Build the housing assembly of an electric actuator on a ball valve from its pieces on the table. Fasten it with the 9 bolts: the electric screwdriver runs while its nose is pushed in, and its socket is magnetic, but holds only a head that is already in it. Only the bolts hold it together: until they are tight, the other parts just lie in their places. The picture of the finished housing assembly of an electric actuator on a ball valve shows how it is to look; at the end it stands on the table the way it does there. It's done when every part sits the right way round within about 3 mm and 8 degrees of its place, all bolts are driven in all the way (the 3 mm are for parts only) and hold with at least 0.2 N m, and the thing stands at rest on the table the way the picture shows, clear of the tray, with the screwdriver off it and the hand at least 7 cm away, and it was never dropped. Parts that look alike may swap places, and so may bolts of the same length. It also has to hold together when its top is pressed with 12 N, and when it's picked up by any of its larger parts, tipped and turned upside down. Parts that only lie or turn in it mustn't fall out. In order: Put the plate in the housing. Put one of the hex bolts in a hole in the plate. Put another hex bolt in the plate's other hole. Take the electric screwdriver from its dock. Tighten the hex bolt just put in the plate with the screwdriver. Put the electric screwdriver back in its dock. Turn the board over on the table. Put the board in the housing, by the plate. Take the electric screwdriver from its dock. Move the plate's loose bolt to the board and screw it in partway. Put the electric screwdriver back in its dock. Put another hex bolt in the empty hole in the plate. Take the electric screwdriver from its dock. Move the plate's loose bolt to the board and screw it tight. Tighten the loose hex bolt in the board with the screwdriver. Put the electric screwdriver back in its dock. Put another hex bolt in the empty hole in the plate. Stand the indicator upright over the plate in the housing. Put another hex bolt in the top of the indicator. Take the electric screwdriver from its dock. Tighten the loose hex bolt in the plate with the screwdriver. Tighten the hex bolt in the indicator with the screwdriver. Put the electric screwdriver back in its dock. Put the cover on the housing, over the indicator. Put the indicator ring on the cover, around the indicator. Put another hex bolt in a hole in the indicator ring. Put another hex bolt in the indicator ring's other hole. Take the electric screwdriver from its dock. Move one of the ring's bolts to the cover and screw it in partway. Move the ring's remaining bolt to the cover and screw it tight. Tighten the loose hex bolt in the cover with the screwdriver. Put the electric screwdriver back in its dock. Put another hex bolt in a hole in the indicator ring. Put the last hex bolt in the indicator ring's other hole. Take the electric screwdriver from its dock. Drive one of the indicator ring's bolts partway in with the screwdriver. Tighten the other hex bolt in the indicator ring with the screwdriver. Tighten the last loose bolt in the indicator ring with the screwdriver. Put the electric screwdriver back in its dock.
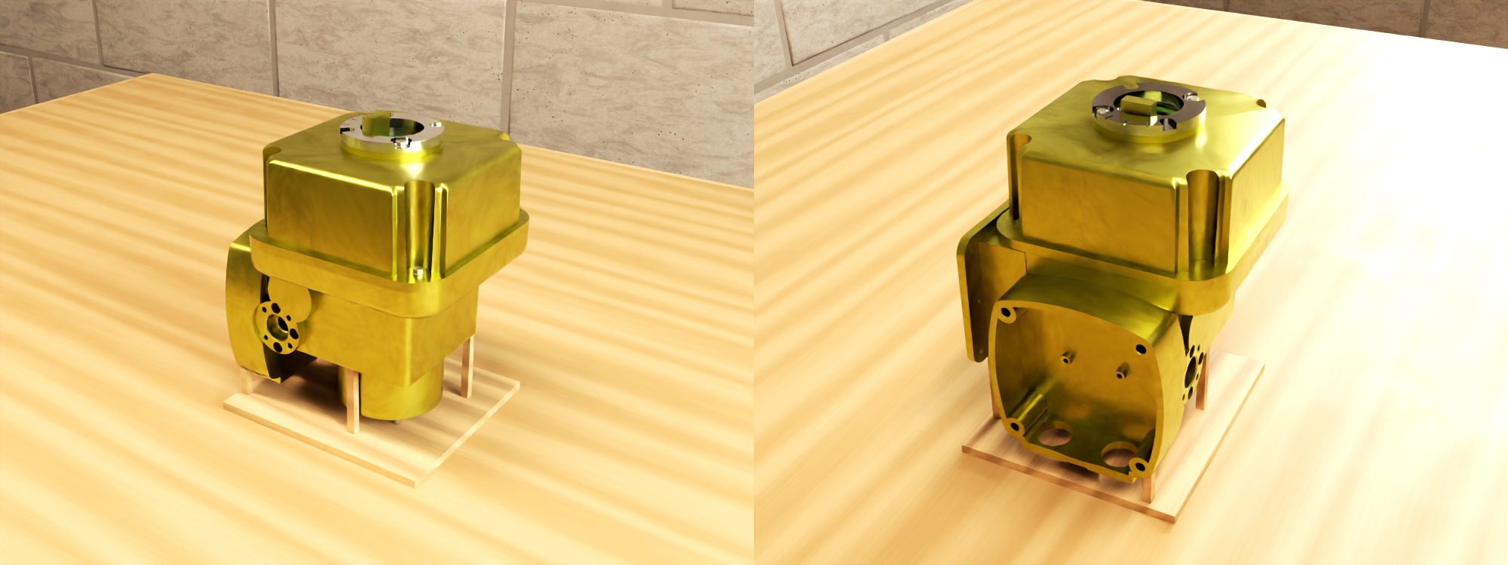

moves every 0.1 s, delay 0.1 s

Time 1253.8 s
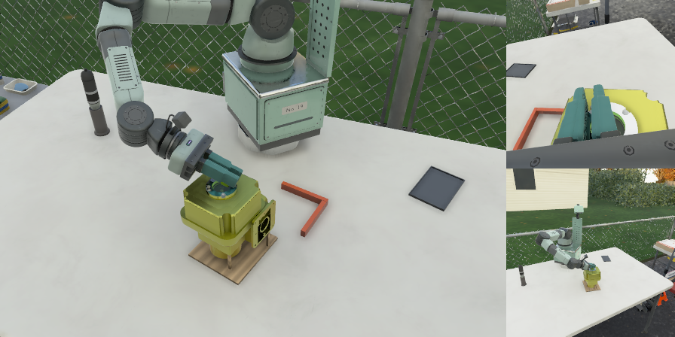C540 R491646419588535468466500406010e423590509

hold
hold
hold
hold
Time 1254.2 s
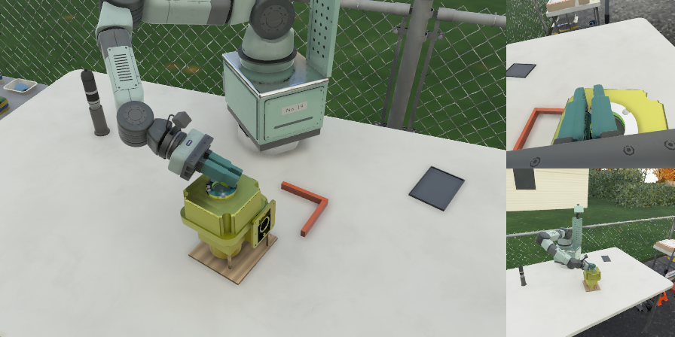C540 R491646419588535468466500406010e423590509

hold
hold
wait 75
R500499500
R500494500
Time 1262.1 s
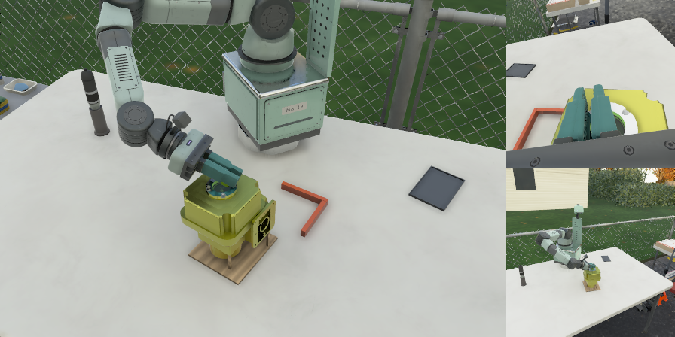C540 R491646419588535468466500406010e423590509

R499488501500501500504
R497480501501503502500
R493475504501506504505
R485476512502510506500
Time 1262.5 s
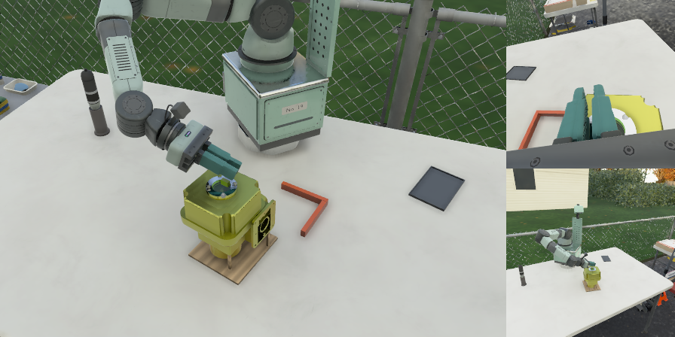C540 R490640419586537466463500407015e423585510

R475483521504514508503
R468492529505516509500
R465499533506516509503e508465547
R463502536506516509500
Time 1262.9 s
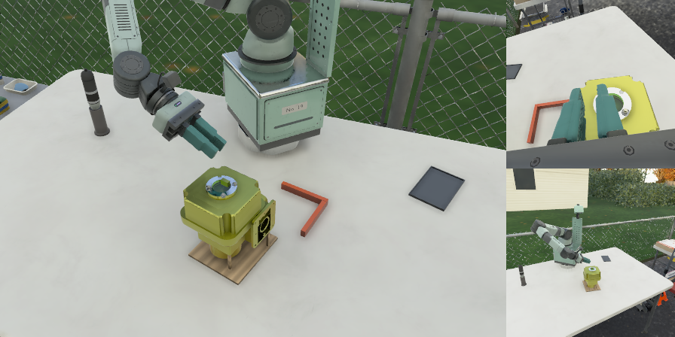C540 R480635429573549452445500416021e425569525

R463503536507516508500
R464502536507516508500
R464502536508516507505
R464502536508515507500
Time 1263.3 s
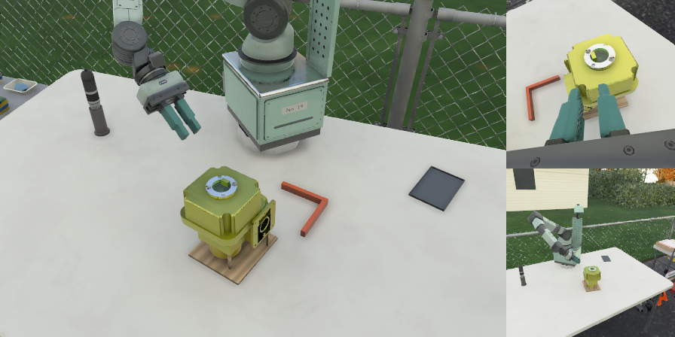C540 R464635444554561442427500432026e432555543

R463503536509515507503
R462503536509516506500e528474520
R463502536509516506503
R465502536509515505500
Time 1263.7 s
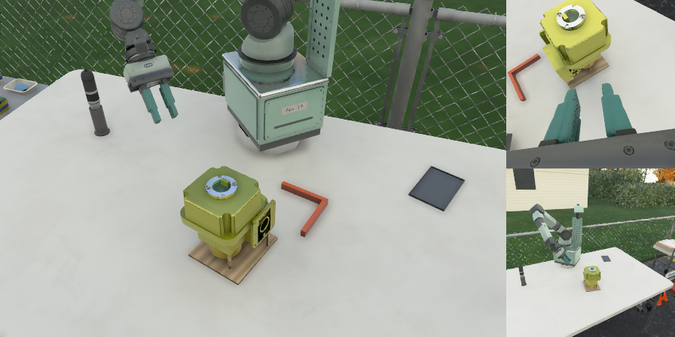C540 R449636459534573440413500450032e444543554

R465502536510515504503
R464502537510516504500e526481502
R463501538510516504503
R463501538511516503500
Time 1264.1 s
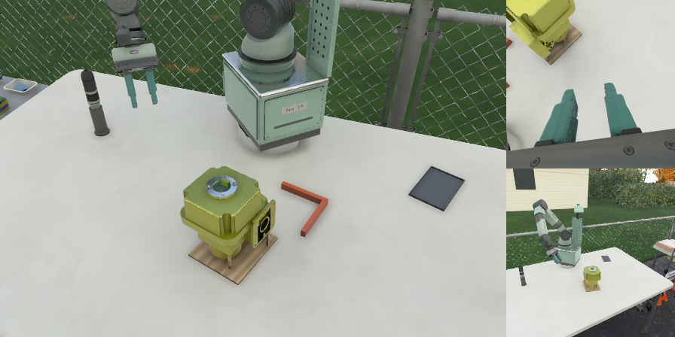C540 R434637475516582445404500471038e455534557

R463501538511516502503
R464502538511516502500
R464502539511516501503e508494492
R465501539511516500500
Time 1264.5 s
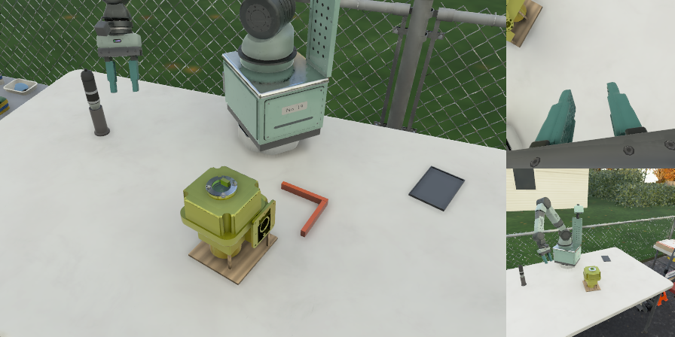C540 R419638491503590457400500494044e462528554

R463500540511516500503
R463500540511516500500
R466501539511516499503
R467502540511516498500
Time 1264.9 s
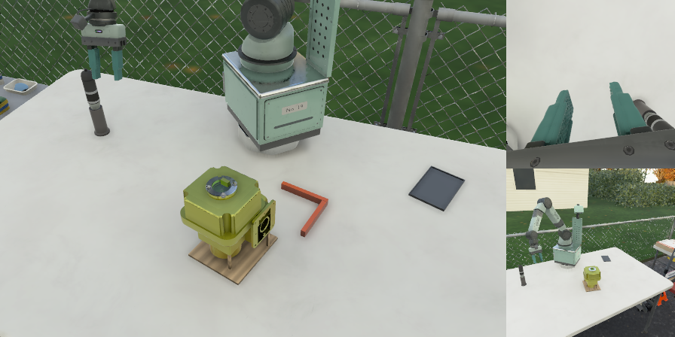C540 R403638508495596471402500518050e463528550

R467502541511516497503e486508497
R467502541511516497500
R468501540510516496500
R470500536509515496500
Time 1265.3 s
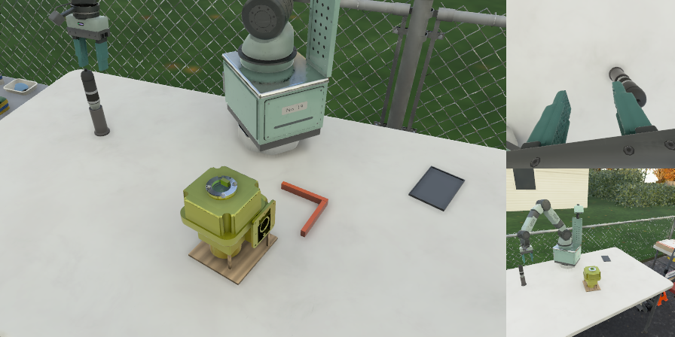C540 R390638525495599487408500540053e457531548

R475502531508513496503
R481509522507510497500
R487514515505508497500
R494515507503505499500
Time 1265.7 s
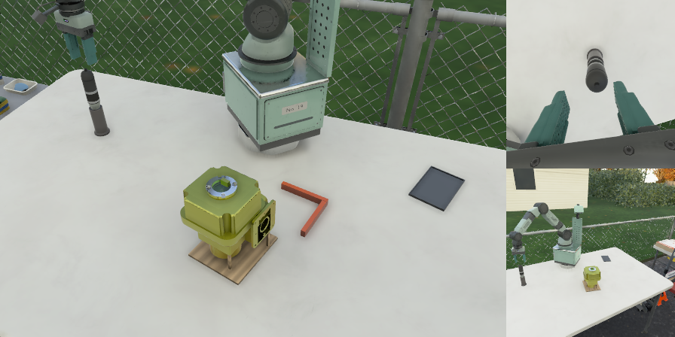C540 R381641537499600498417500555056e449536547

R498512503
R500506500
hold
hold
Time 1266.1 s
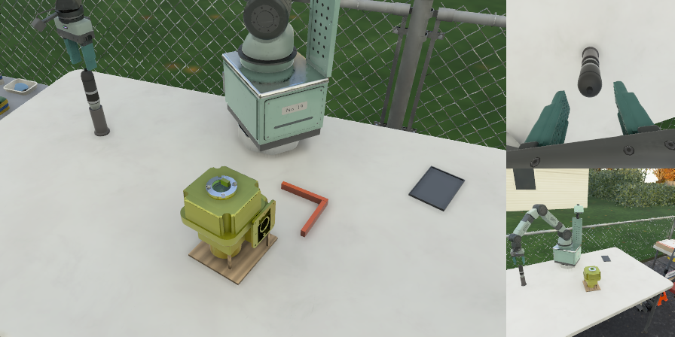C540 R379645538499600500418500558056e446539546

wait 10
R500502500
R500504500
R500508500
R500511499
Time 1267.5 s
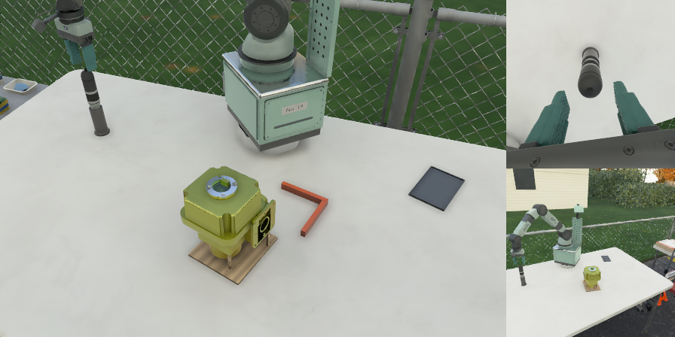C540 R380645538499600500418500558056e446539546

R499515499
R499517500e492508504
R500521501
R500524501
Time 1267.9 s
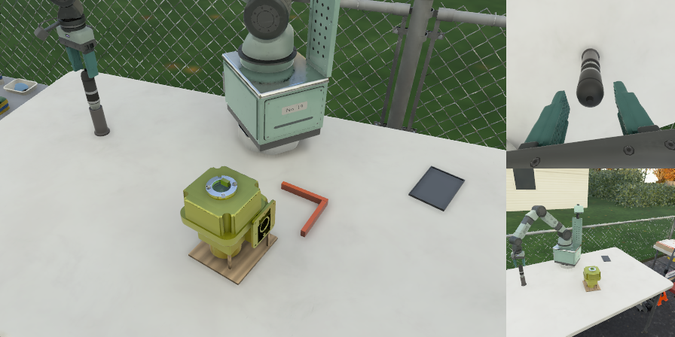C540 R379651538500600500418500558056e443542546

R500527500499500500500
R500528500
R500521500
R499512499
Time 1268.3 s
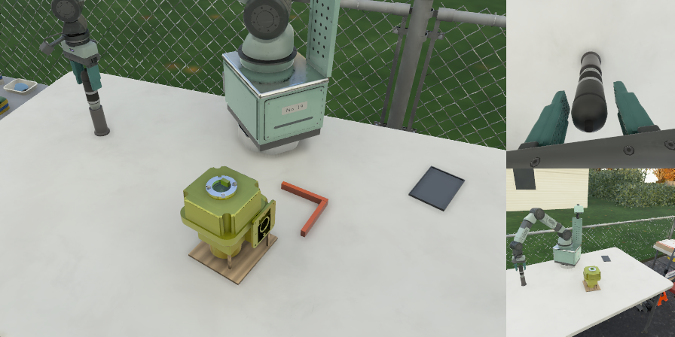C540 R379662538500600499418500558056e438547547

R500506499
hold
R500502500
hold
